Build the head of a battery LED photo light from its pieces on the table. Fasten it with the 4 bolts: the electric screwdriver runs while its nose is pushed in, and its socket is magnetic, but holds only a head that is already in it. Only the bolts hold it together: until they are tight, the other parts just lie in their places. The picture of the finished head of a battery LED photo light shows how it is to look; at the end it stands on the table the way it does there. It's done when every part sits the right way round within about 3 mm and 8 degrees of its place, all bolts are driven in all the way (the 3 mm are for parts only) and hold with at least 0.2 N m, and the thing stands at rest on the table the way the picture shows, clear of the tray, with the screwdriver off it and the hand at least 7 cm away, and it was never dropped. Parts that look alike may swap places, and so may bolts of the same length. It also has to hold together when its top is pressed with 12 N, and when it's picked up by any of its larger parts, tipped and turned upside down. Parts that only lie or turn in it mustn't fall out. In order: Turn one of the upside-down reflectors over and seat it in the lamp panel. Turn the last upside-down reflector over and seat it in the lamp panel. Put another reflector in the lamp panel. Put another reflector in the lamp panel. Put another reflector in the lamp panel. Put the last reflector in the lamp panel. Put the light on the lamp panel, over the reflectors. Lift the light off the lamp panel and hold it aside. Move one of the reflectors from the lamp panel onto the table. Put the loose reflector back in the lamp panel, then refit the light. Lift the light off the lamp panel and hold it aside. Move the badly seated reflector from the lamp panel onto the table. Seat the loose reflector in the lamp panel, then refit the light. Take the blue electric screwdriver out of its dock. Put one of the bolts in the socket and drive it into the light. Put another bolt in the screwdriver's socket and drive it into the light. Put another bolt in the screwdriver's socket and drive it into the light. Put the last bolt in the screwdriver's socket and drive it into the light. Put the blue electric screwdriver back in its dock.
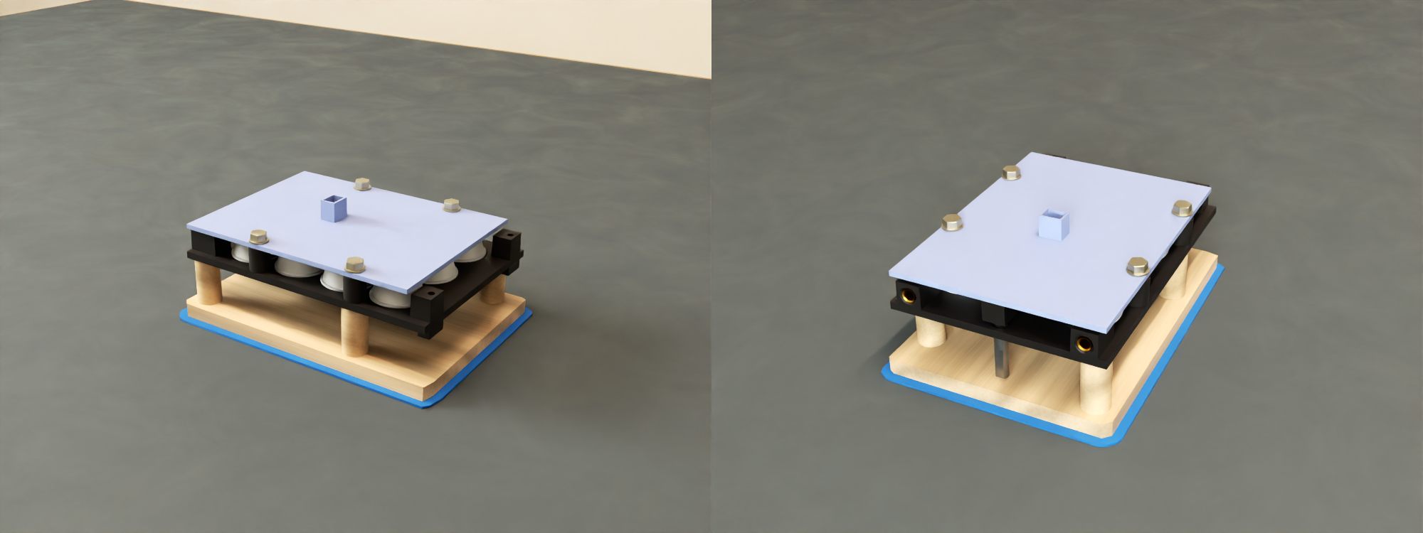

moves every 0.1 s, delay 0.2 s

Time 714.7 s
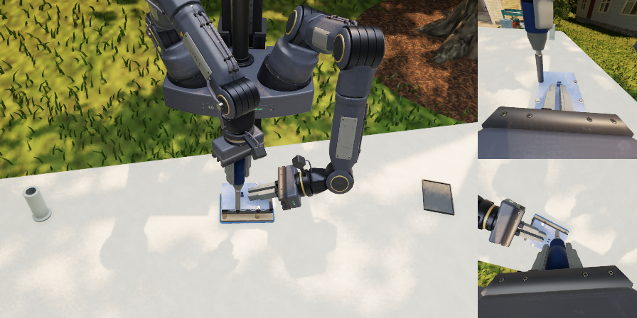C544 R496689431500600500417500445032e456592486 L504715440406535506506500600007e561621463

R498467501
R496459499 L500499501
R487462500 L503493501
R475472502 L508484501
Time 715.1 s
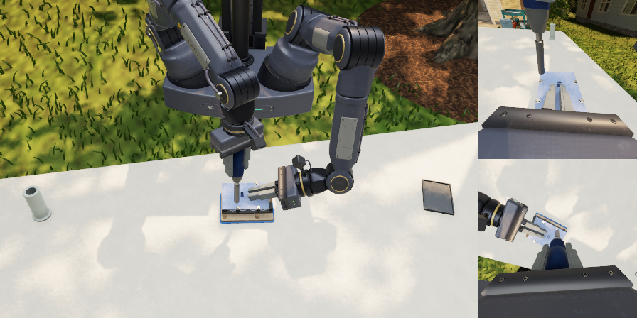C544 R496681431499600501417500445032e455589489 L504715440406535506506500600007e561621463

R460485502 L519476502
R448494501 L531470503499501498500
R445499502 L538469505496502491500
R447498503 L538470508492503484500
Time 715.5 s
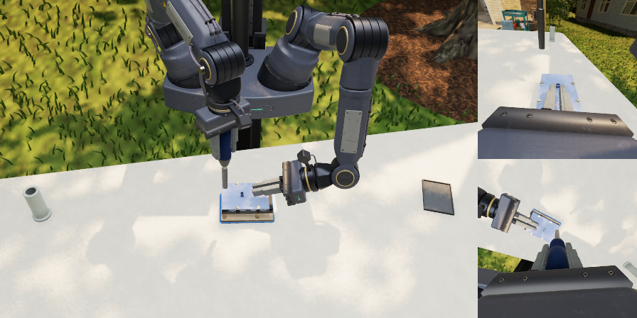C544 R486669431500600500417500445032e448583494 L508710440407535506506500600007e563616465

R447498504 L539468511490505479500e491447536
R446499504 L539467514490506476500
R445499503 L539467515491507476500
R446498502 L538469515491508476500
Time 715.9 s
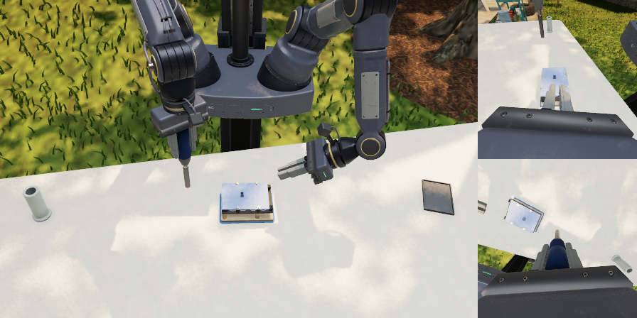C544 R463669432500600501417500445032e436581499 L525697443416554505511508599007e565597477

R446498502 L540469514492509476500
R446499502 L541469513493509476500
R446499503 L541470511494509476500
R445498504 L541469510494510475500
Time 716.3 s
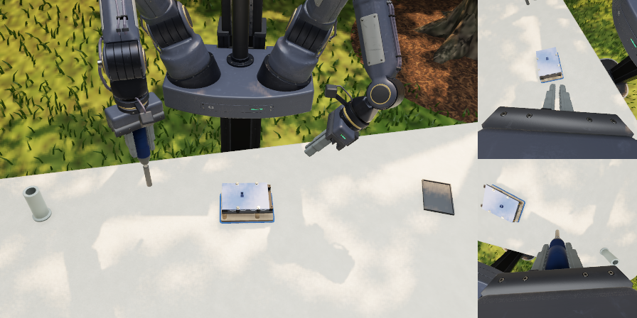C544 R440669432500600501417500445032e426580503 L541683449440580503525515596007e562578498

R446498506 L540469511495510475500
R447498506 L538471511496510477500
R447499505 L533480509497509479500
R446500503 L526490506498508481500
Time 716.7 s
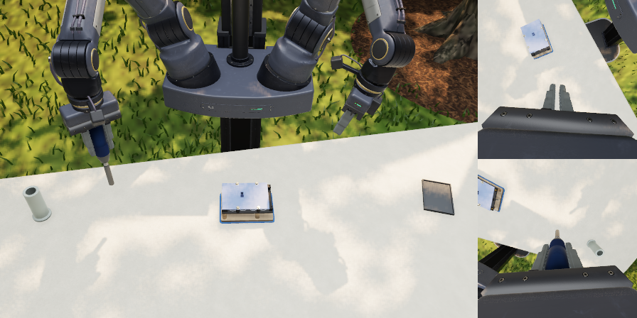C544 R416669434500600501417500445032e419581506 L559670454472596502542511590007e562570517

R444500503 L516502504499506486500
R444498503 L507510502500504492500
R445496503 L502509501500502496500
R449498503
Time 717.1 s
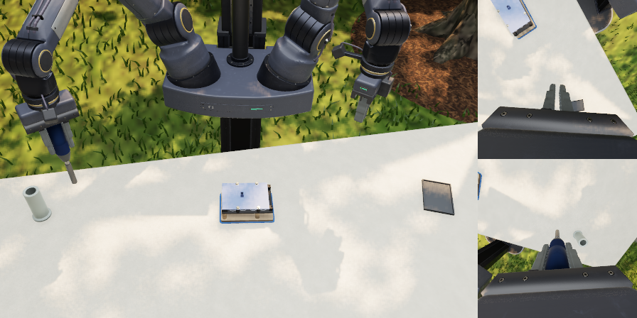C544 R393669435500600501417501445032e412584506 L570666456497600500554502584007e564568524

R457502503
R465507503
R481512501
R493514500
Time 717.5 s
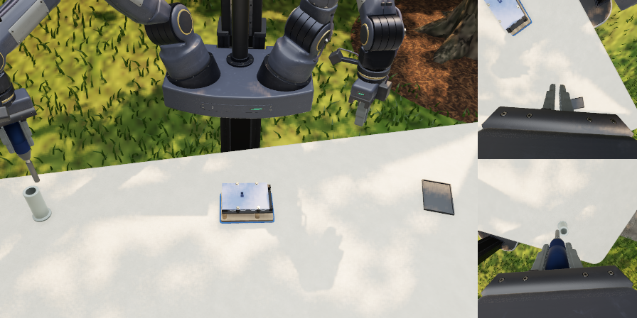C544 R371670436500600501417501445032e405591503 L570668456501600500555500583007e562568523

R500509500
hold
hold
hold
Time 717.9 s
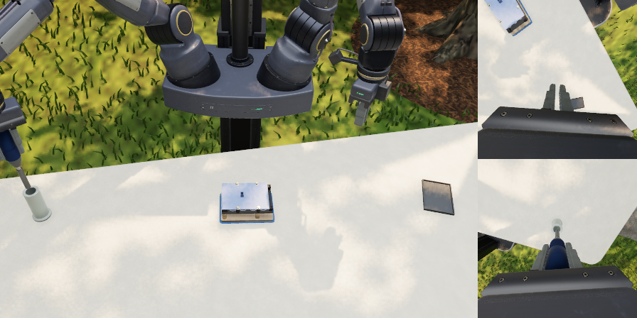C544 R366675436500600501417500445032e402594501 L570668456501600500555500583007e562568523

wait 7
R501500501
R501508500
R502519499
R502528499
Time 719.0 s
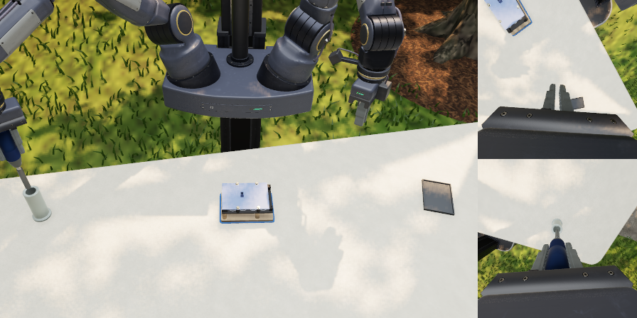C544 R366675436500600501417500445032e402594501 L570668456501600500555500583007e562568523

R501533500
R500531502
R499526502
R500518501
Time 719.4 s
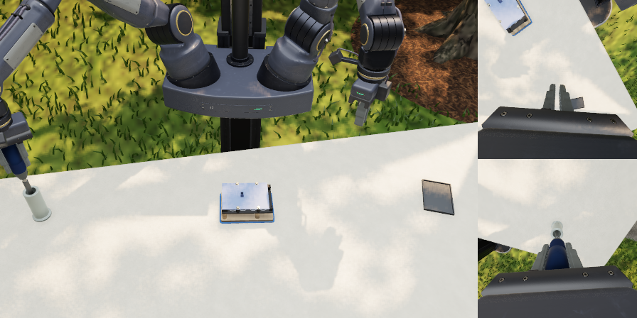C544 R366687435500600501417500445032e401598498 L570668456501600500555500583007e562568523

R501513501
R501505501
hold
hold
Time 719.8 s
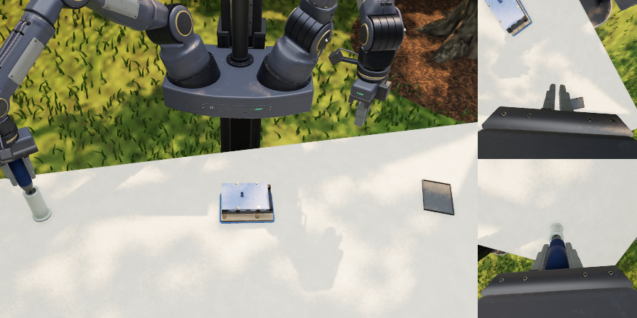C544 R366696435500600501417500445032e399602496 L570668456501600500555500583007e562568523

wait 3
R501499501
R501502501
R502504501
R501504501
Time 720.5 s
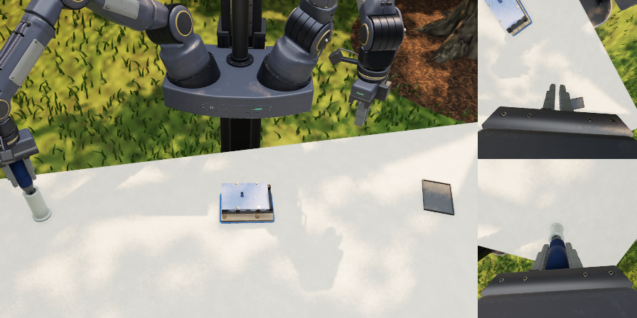C544 R366697435500600501417500445032e399602496 L570668456501600500555500583007e562568523

R501503501
R500503501
R500503501
R500503501
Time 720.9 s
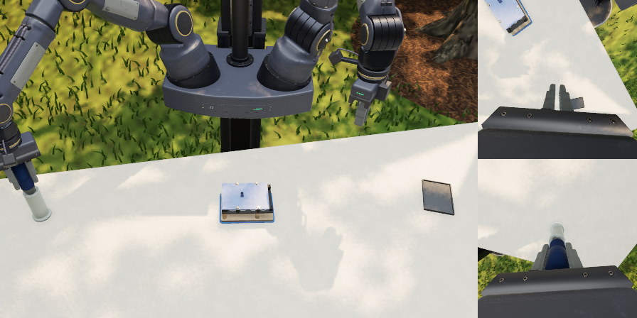C544 R366700435500600501417500445032e399603496 L570668456501600500555500583007e562568523

R500503501
R500498501
hold
hold
hold
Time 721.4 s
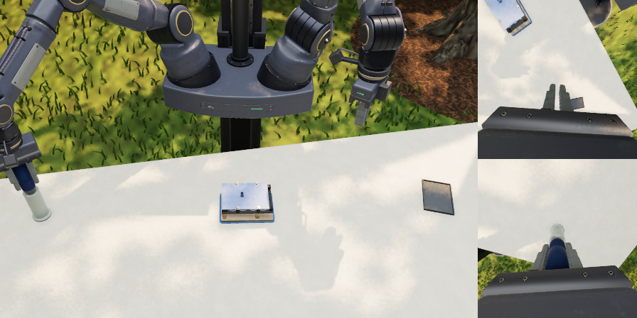C544 R366700435500600501417500445032e399603495 L570668456501600500555500584007e562568523

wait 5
R499499501500500500528
hold
hold
R499499501500500501500
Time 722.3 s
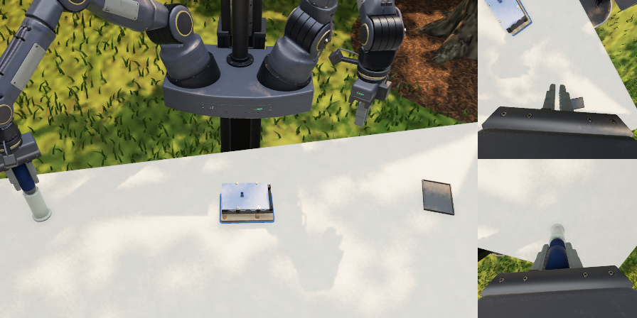C544 R366700435500600501417501445032e399603495 L570668456501600500555500583007e562568523

hold
hold
R501498500
R501489500
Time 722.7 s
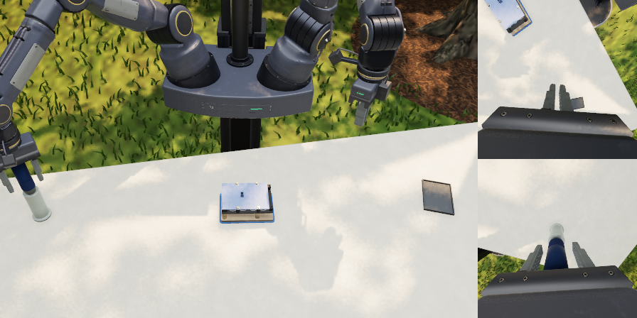C544 R366700435500600501417500445060e398603495 L570668456501600500555500583007e562568523

R501476501
R502461500
R504453500
R504452500
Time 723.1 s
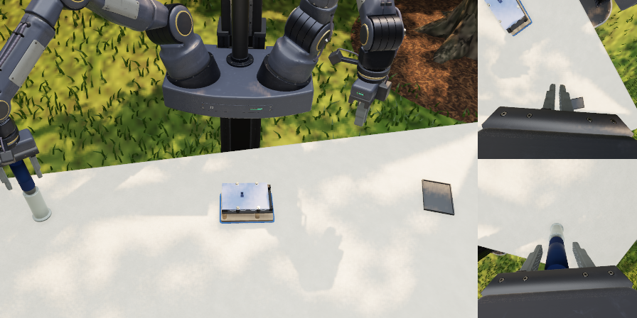C544 R366695435500600501417500445060e399601497 L570668456501600500555500583007e562568523

R503459501
R502472501
R500484501
R499492501
